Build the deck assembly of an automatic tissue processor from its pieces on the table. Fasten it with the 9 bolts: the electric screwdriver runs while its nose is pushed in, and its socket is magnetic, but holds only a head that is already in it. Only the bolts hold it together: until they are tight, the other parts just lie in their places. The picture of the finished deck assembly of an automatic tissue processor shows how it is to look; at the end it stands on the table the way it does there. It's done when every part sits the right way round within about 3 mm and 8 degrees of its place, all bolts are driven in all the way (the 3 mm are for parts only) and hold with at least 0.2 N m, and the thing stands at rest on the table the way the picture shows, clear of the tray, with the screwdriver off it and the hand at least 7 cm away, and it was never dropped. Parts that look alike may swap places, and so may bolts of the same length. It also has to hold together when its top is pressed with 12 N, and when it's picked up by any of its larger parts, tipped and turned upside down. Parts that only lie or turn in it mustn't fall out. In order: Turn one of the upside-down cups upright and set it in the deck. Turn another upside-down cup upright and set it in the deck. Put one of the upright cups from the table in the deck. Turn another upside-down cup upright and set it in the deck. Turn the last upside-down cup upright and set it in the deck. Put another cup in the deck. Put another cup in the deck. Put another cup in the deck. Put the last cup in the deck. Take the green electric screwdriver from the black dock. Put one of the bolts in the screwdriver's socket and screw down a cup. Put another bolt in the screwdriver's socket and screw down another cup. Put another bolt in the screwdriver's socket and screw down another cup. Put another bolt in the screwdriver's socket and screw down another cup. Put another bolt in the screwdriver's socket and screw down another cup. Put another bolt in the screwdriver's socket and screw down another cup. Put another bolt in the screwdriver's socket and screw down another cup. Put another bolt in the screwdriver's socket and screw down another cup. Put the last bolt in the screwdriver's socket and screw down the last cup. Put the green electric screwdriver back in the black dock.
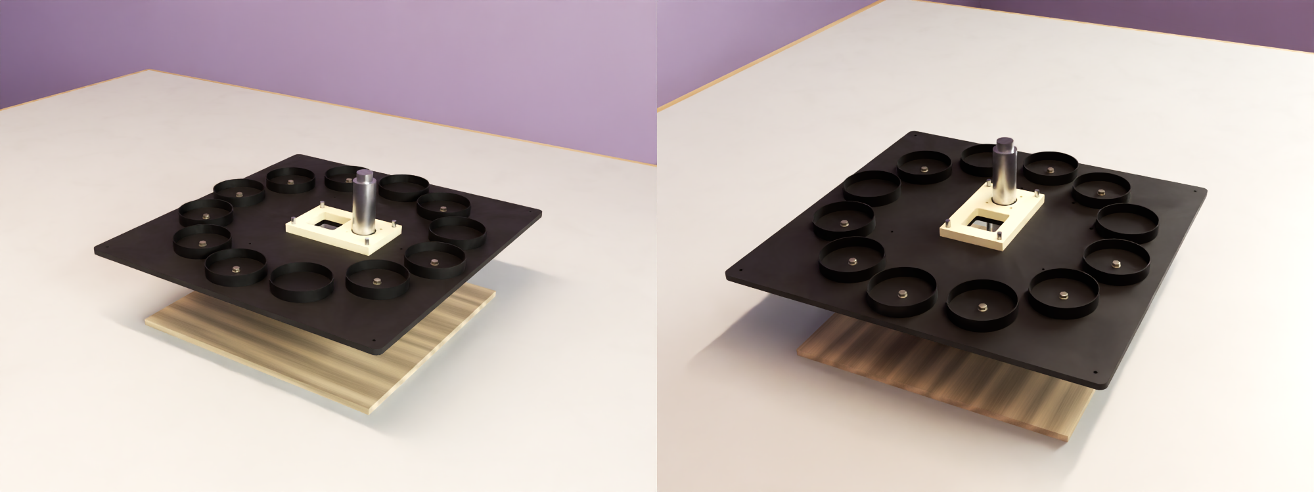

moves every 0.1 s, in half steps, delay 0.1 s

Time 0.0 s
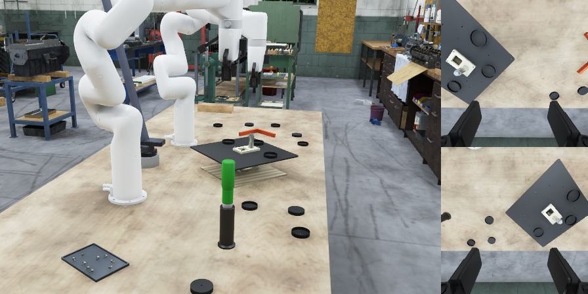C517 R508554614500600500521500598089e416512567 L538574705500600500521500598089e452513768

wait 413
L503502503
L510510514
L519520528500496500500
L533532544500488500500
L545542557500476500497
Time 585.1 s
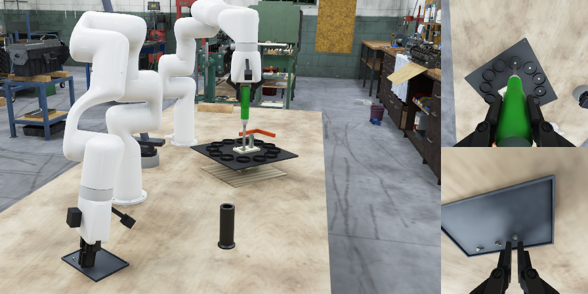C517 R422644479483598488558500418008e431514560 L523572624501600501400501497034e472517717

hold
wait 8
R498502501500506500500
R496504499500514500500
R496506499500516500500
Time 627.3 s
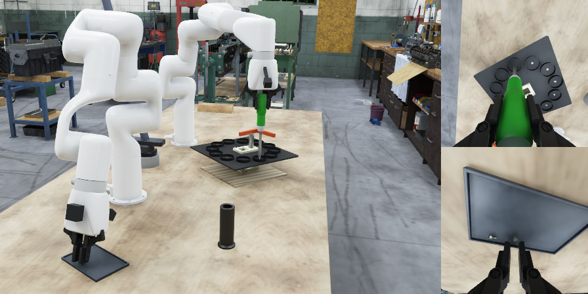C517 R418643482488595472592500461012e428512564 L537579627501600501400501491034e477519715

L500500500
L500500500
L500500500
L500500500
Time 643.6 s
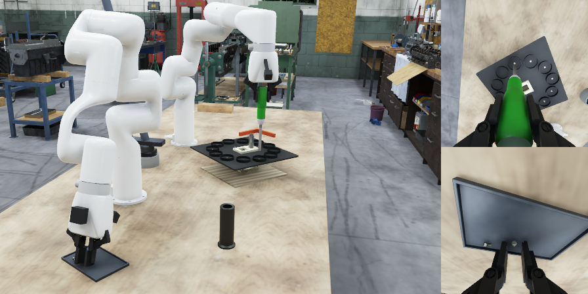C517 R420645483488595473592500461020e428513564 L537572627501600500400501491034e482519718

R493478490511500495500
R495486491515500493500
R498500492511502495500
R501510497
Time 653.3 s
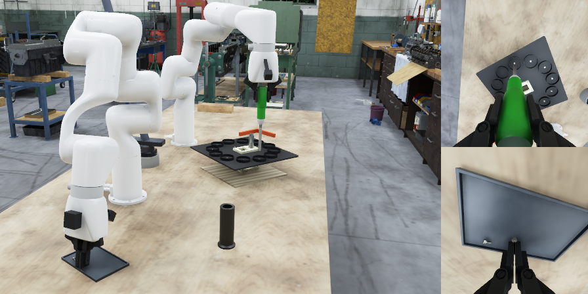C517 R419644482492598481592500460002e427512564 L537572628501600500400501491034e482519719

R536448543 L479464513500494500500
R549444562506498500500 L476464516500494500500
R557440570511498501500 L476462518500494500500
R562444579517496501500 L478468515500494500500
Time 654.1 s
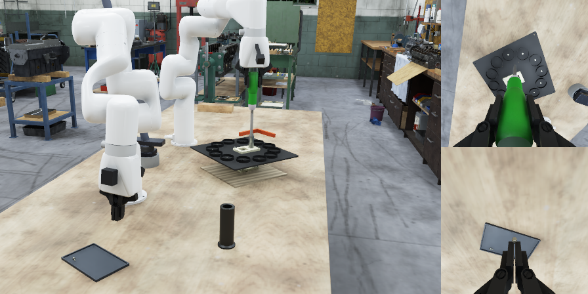C517 R440624508493600497594506465002e416511598 L529560633501600500401501485034e477515723

R575472588530492497500 L498496501
R576478590533490498500e496500501
R574482590532492496500 L500498500500498500500
R575488592532492496500 L500498500
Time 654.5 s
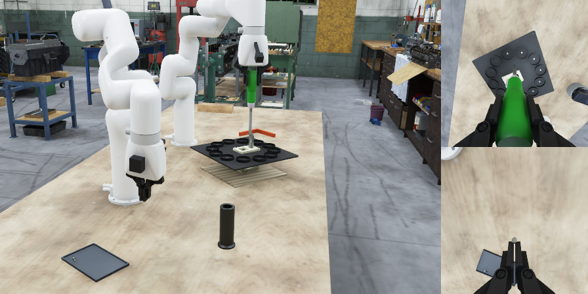C517 R453619523494599514595510471002e413511601 L529559633501600500401501485034e477515723

R572492591532494494500
R574496590532492494500
R575496592534492494500
R576498590533492492500
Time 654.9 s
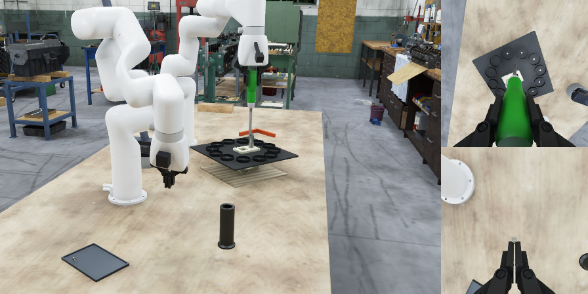C517 R467617542495594534597513479002e413511598 L529559633501600500401501484034e477515723

R574500590531494492500
R577500591531494492500
R577498593531494492500
R577498593531494491500
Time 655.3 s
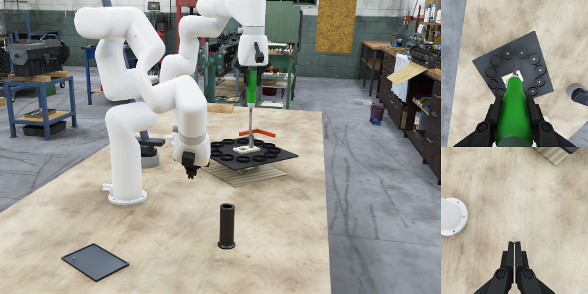C517 R484617562496584555598512488002e420509590 L529559633501600500401501484034e477515724

R577498593531494491500
R574498590531496491500
R572498591531496491500
R574500590531496491500
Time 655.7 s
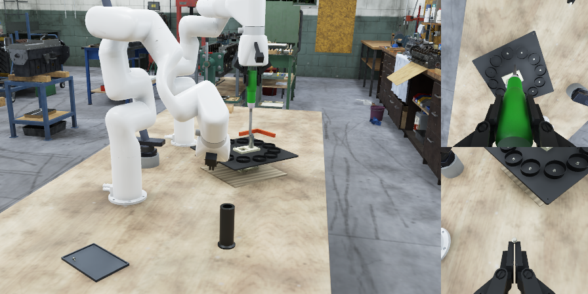C517 R497616579497573569599510494002e427509585 L529559633501600500401501484034e477515724

R576502590531496491500
R574500590528498489500
R574498590524498490500
R571500595520498492500
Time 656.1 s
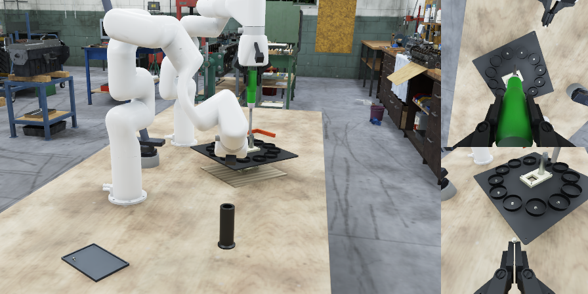C517 R511616597499558582600505498002e439511580 L529559633501600500401501484034e477515724

R566502592517500493500
R559504589513502494500
R550506581510502497500
R533512567
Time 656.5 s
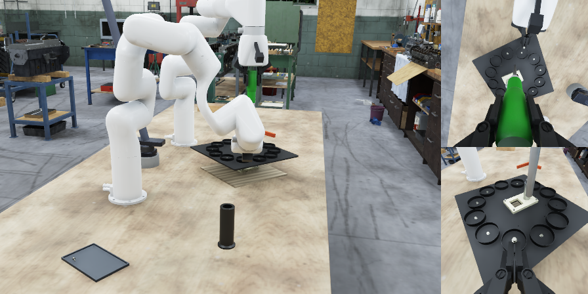C517 R525617615499548588600501500002e449514579 L529559633501600500401501484034e477515723

R518514559
R507514542
R503510530
R500506515
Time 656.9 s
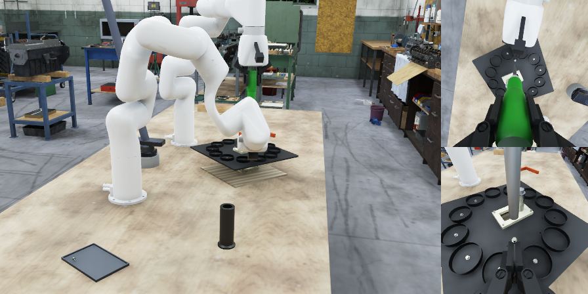C517 R529619627500546589600500500002e454515580 L529559633501600500401501484034e477515723

hold
hold
hold
hold
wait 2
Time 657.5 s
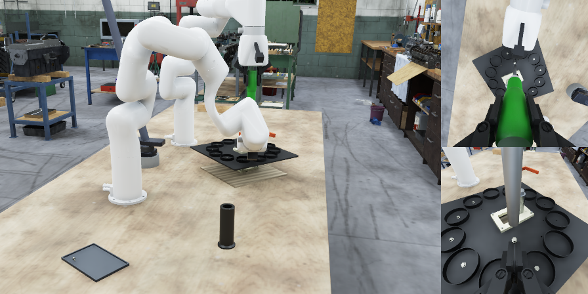C517 R529620629500546589600500500002e454515580 L529559633501600500401501484034e477515724

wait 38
L500504500
L501514502
L501524502
L503530501
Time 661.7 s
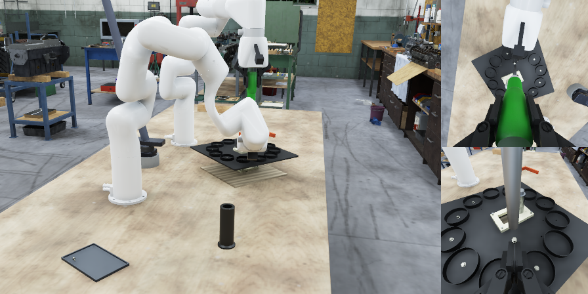C517 R529620629500546589600500500002e454515580 L529562633501600500401501484034e476515724

L502526499
L502522499
L500510500
hold
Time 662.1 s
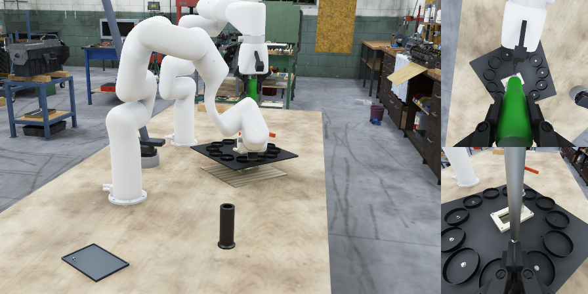C517 R529620629500546589600500500002e454515580 L529567633501600500401501484034e476515725

hold
hold
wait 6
L500500500
L500502500
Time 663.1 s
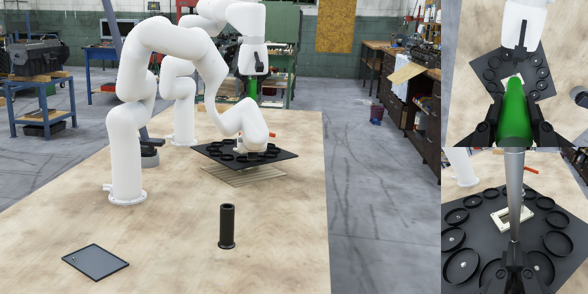C517 R529620629500546589600500500002e454515580 L529567633501600500401501484034e476514725

L498504501
hold
L500500500
hold
L500500500
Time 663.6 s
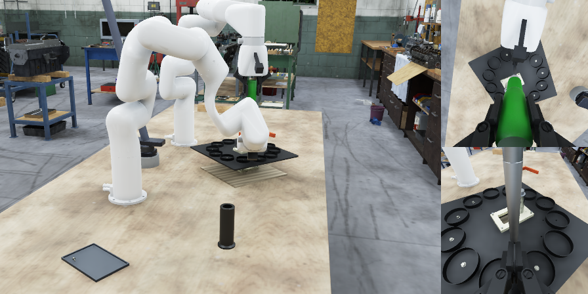C517 R529620629500546589600500500002e454515580 L529568633501600500401501484034e476514725

L500500500
L500500500
L500500500
L500500500
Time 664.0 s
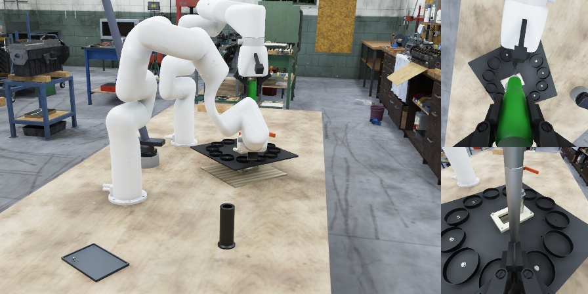C517 R529620629500546589600500500002e454515580 L529568633501600500401501484034e476514725

hold
L500502500
hold
R500498500
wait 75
R500500500500500500505
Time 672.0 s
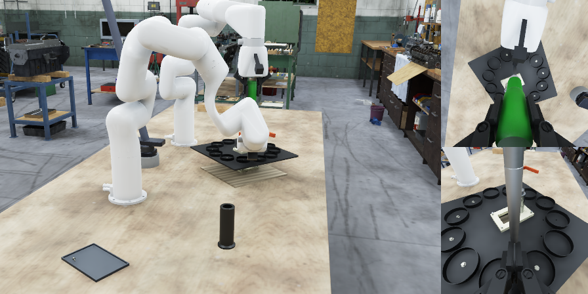C517 R529620629500546589600500500002e454515580 L529568633501600500401501484034e476514725

hold
hold
hold
R499500496 L500492500
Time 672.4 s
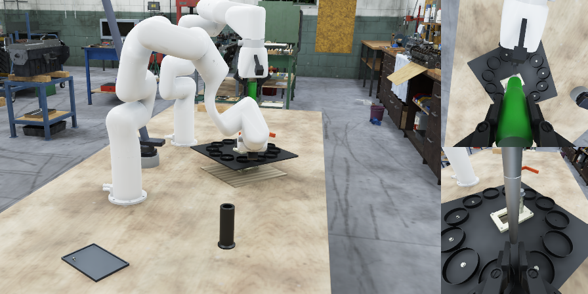C517 R529620629500546589600500500011e454515580 L529569633501600500401501484034e476514725

R500494485 L500488500
R496488468 L503480503
R481484445499502504500 L516480512
R457488430497506511500 L532488522
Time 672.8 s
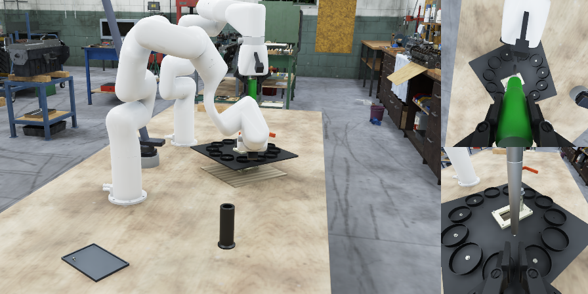C517 R528618624500546589600501499011e452514580 L530566634501600500401501484034e476514725

R440492416493516525500 L549498535
R431496413489524539500 L555502542
R431500421486530548500 L558508547
R433502425484536555500 L563514549
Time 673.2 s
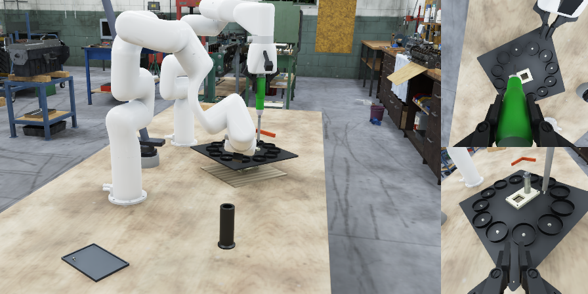C517 R516617608502552586597520486011e443512580 L539567641501600500401501484034e477514727

R441502439484538557500 L558516545
R453500441484542557500 L548516540
R456500447484544557500 L539520530
R459500448484546555500 L530524522
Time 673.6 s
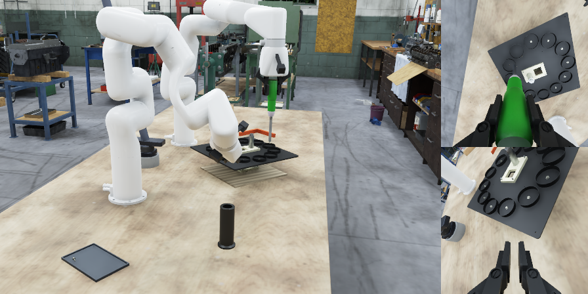C517 R504617594504563578570554453011e430509584 L551571650501600500401501484034e479514729

R457500450483548553500e458500532 L519526515
R459500450484550551500 L514524510
R460502452485550546500 L508518504
R460502452485552546500 L504514499
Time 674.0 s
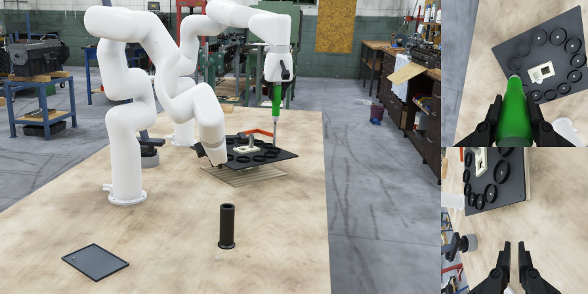C517 R495617584505572569527566430011e421509590 L554576652501600500401501484034e480514729

R459502450485554545500
R457502450485556545500
R458502452486556542500
R459500454487558540500
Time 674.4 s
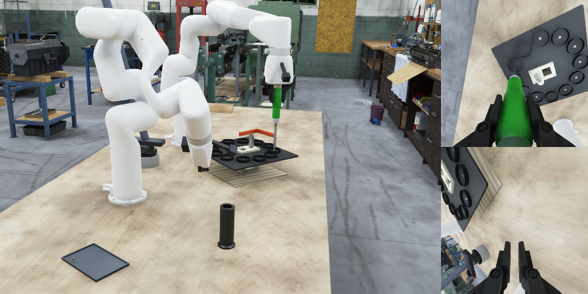C517 R487617574507581559476559423011e415511598 L554577652501600500401501484034e480514729

R459500454488558537500
R458500452488560535500
R460500452487562533500
R459500450487564533500
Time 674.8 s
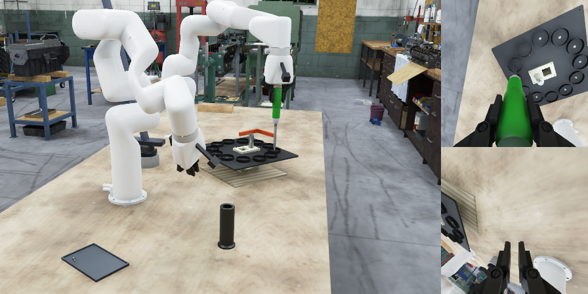C517 R478617564510587549433542439011e411513606 L554577652501600500401501484034e480514729

R459502450489564531500
R459502450488564529500e511512543
R457502450489566526500
R460502452491566524500
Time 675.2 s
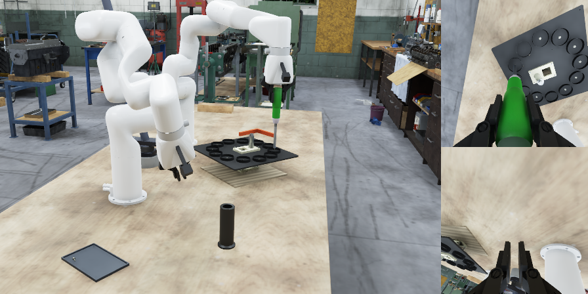C517 R469618554511592537406522475011e413516614 L554577652501600500401501484034e480514729

R460502454489566520500
R460502452489568520500
R459502450491568518500
R457502448492570515500
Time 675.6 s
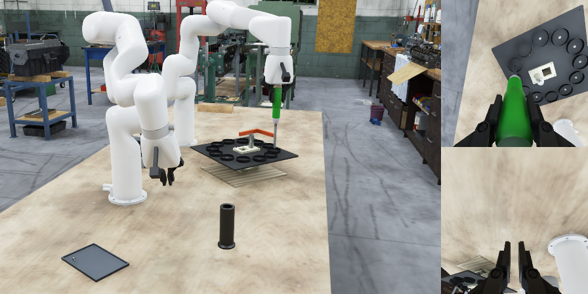C517 R462618545513596526402509516011e415518620 L554577652501600500401501484034e480514729

R455502449492570513500e537510524
R457502450491570511504
R460504452492570509500
R460504452491570505500
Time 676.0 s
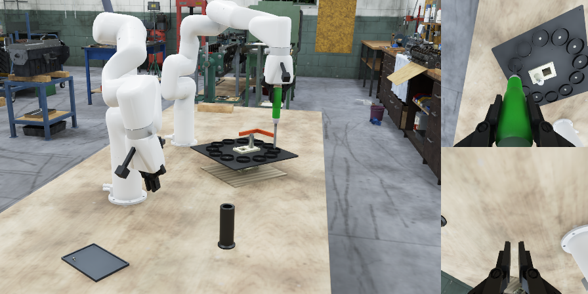C517 R453618535515598514421504561012e422519623 L554577652501600500401501484034e480514729

R460506454492570502497
R459506450492572502500
R460508452494570500500
R460508452495570497500
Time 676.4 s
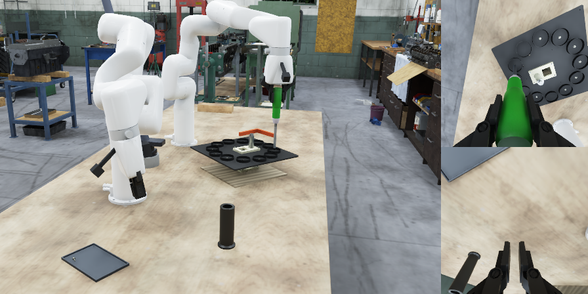C517 R444620523517598499466507594012e430519622 L554577652501600500401501484034e480514729

R458512452494572494500
R459514450493572492500
R458518452495572489500
R460518454494568487500e513482454
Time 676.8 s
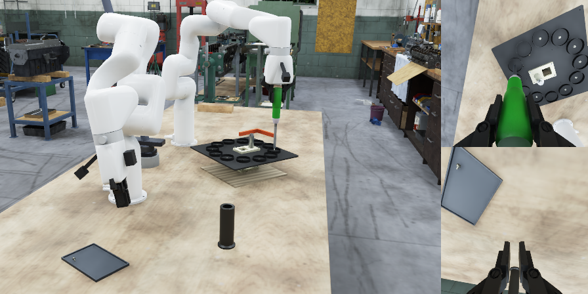C517 R436622515519597488510510599012e433516617 L554577652501600500401501484034e480514729

R455524451495570485500
R454528445495570483500
R449534438496568480500
R445542429496566480500
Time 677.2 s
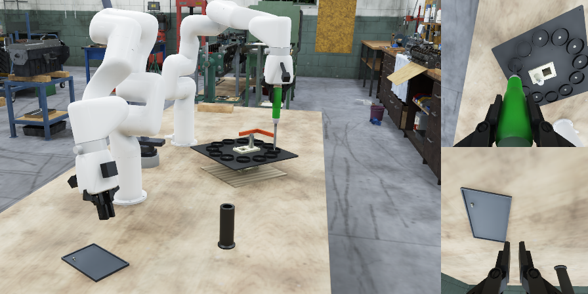C517 R426628503522594474562507578012e432511600 L554577652501600500401501484034e480514729

R445548429497554484500
R447550437498538488500
R452548446498524492500
R465542461499512496500
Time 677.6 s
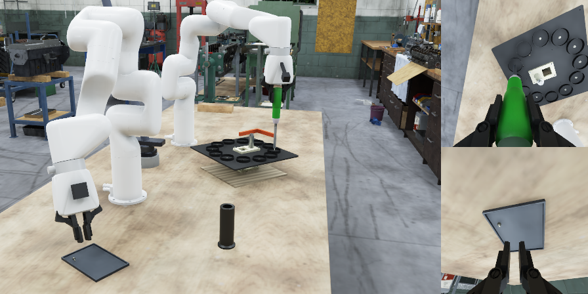C517 R415638490522592467583500556012e424510576 L554577652501600500401501484034e480514729

R482534476
R493526490498502501500
hold
R502504499
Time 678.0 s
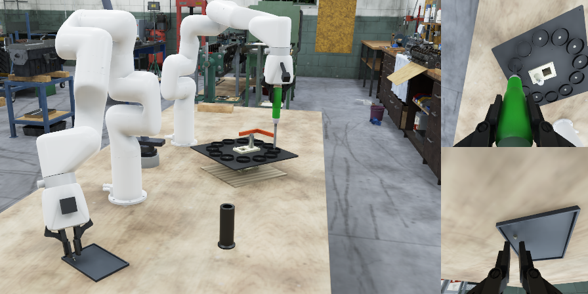C517 R412643487522591466584500554012e422512567 L554577652501600500401501484034e480514729

hold
hold
hold
hold
hold
